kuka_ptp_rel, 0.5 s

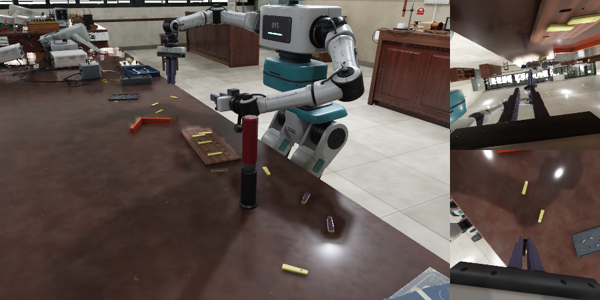R joints 111 72 -118 96 -82 76 -23, 465 -418 102, 9 8 -99, 70 -71 1, 10. L joints 54 55 -79 97 -17 47 -106, 427 44 133, -1 -99 -11, 100 -1 0, 27. Torso joints 301. Base. Camera 977 1234 489, -40 -82 -40, -90 44 0

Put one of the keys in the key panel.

R: PTP_REL {A1 0.22, A2 -5.19, A3 2.60, A4 8.29, A5 6.92, A6 -2.40, A7 -16.53}
R: GRIP(0.2)
L: PTP_REL {A1 -4.27, A2 -1.18, A3 2.56, A4 -0.11, A5 3.93, A6 0.64, A7 -4.75}
